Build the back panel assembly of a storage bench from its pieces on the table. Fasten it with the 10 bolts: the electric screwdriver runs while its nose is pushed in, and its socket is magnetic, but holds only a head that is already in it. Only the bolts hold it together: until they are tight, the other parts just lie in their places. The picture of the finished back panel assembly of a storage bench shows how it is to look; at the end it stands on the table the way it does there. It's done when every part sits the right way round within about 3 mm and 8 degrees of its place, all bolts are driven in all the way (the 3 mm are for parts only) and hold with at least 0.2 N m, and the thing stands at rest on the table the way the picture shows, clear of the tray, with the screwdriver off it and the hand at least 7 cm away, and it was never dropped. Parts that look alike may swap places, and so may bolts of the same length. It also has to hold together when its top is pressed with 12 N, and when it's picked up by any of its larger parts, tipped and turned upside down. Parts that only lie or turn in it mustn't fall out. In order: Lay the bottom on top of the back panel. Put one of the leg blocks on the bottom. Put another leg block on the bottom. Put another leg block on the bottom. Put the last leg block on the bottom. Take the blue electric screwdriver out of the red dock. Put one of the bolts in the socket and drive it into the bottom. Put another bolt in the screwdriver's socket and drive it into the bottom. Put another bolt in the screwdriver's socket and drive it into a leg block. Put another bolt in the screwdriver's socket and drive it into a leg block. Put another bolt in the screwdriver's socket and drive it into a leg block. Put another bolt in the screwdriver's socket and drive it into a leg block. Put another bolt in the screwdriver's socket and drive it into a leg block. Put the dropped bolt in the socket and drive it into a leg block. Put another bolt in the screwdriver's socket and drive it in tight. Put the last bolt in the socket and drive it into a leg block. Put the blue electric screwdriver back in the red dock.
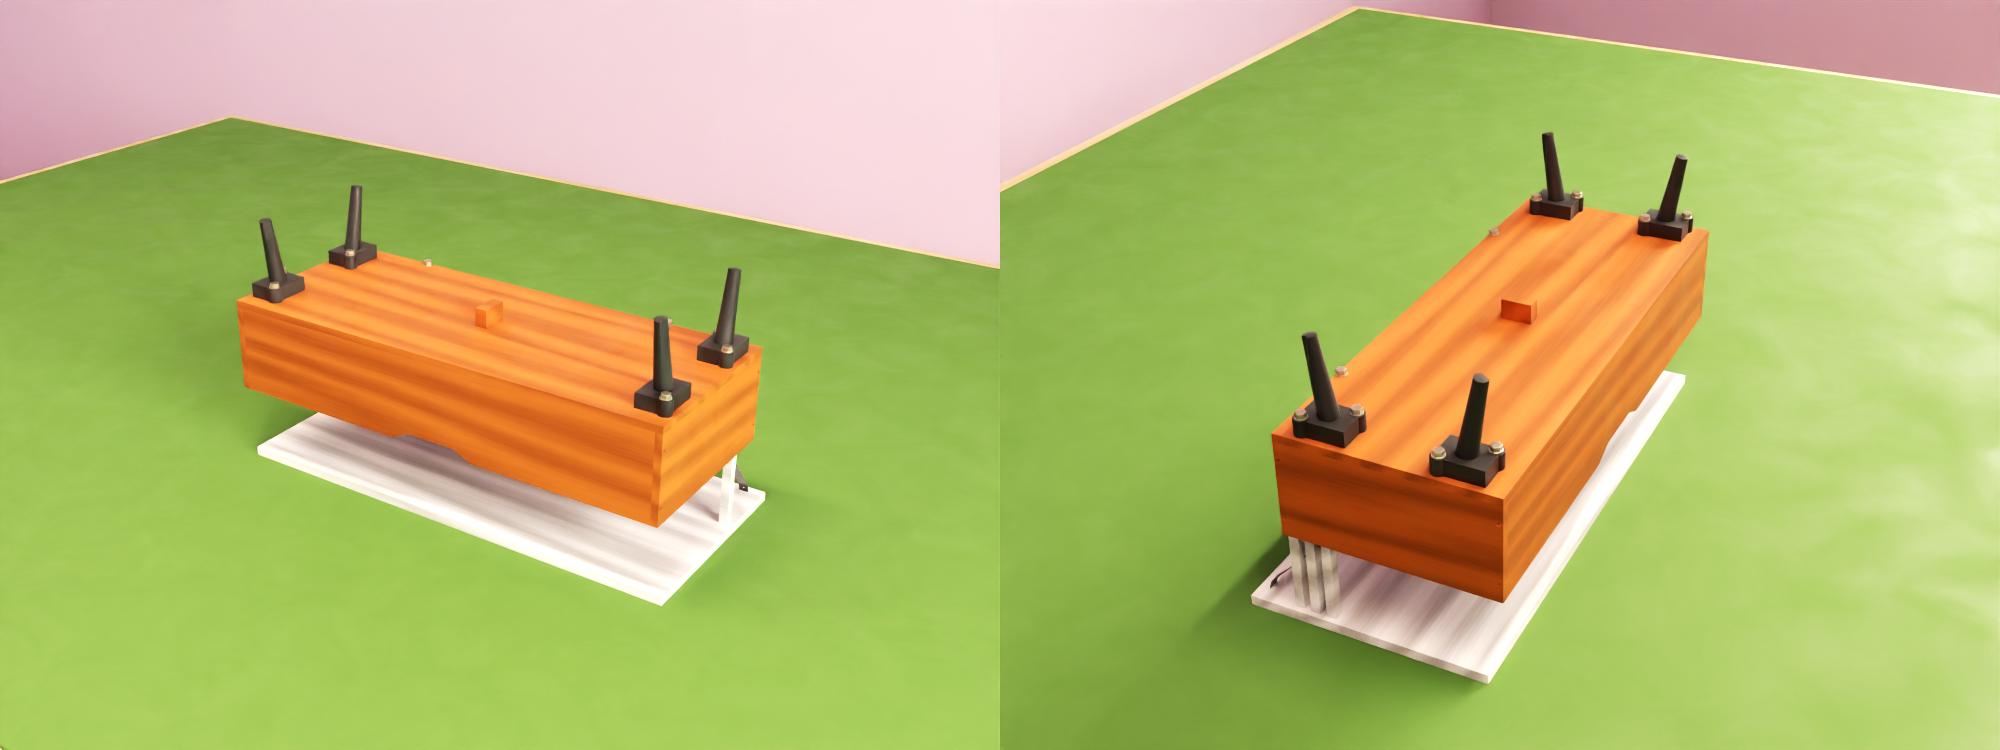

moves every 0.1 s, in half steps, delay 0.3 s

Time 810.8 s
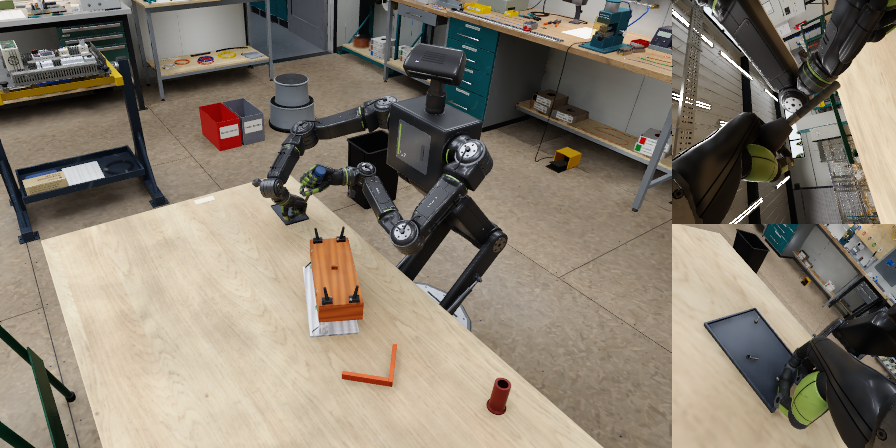C534 R461767658502600503565496576000t517539605i519551607m507544565r490541557l479540552e471700701 L474713617439521423578531446000t516457624i517447623m506458578r490462575l477464572e556726575

Ri500495497r500501499l500501499
Ri500495497m500500499
hold
hold
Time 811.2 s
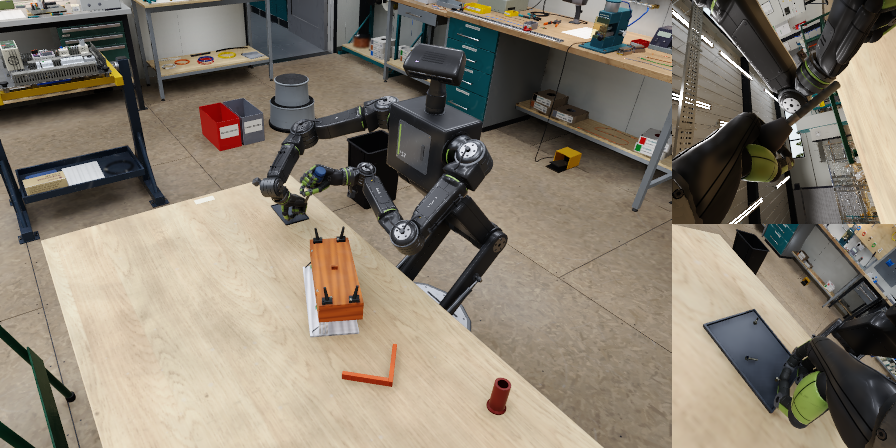C534 R461766659503600503565496576000t518539606i520551608m507545564r490543557l478542551e471699701 L474713617439521423578531446000t516457624i517447623m506458578r490462575l477464572e556726575

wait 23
Ri501495496
hold
hold
R503494498501502502500
R503484498502508503500e496488498 L504494502498504501500
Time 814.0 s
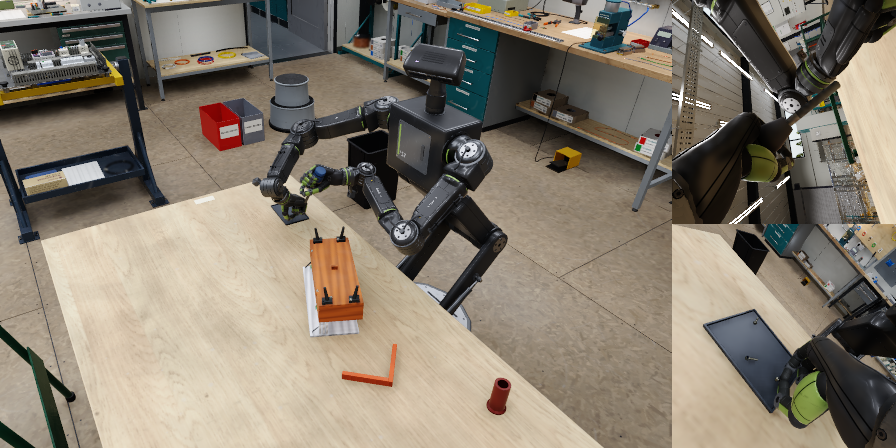C534 R461766659503600503565496576000t518539606i519551608m507545563r490543556l478542551e471699701 L474713617439521423578531446000t516457624i517447623m506458578r490462575l477464572e556726575

R504476495505516504500 L503492505495508503500
R504476491510530505500e494474483 L504490507491510505500
R503482486516540507500e495468473 L503488510489514509500
R502484485520546509500e497470469 L503486510488518512500
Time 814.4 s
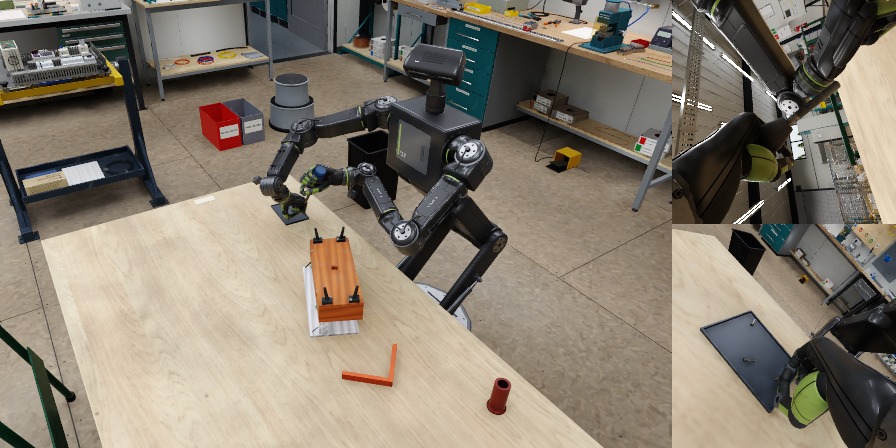C534 R462764658501600505570496572000t518539606i519551608m507545563r490543556l478542551e471697701 L474712618437518425576531443000t516457624i517447623m506458578r490462575l477464572e556726574

R502486485520548509500 L505486509488518512500
R502486485519550505500 L506486510488518512500
R504490488520550502500e504504476 L506488510488516512500
R503490489522548501500 L505490509492514510500
